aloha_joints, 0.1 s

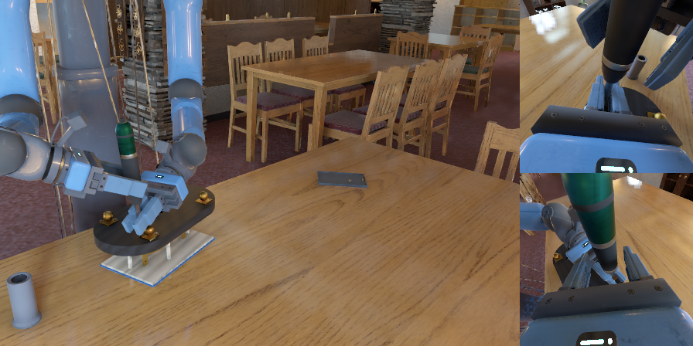R joints 14 10 92 68 -100 97, 515 -116 217, 14 91 -40, 99 -14 3, 60. L joints -26 4 84 54 -37 115, 528 -125 137, 49 -79 -38, -86 -50 -5, 14. Torso joints 724. Base. Camera 1291 -403 573, -74 55 -38, 58 81 3
[-0.458, 0.073, 1.463, 0.942, -0.651, 2.007, 0.15, 0.251, 0.176, 1.602, 1.187, -1.743, 1.689, 0.63, 0.724, 0.000, 0.000, 0.000]

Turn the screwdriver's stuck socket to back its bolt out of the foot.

[-0.456, 0.083, 1.445, 0.964, -0.658, 1.990, 0.30, 0.252, 0.178, 1.598, 1.188, -1.743, 1.687, 0.63, 0.724, 0.000, 0.000, 0.000]
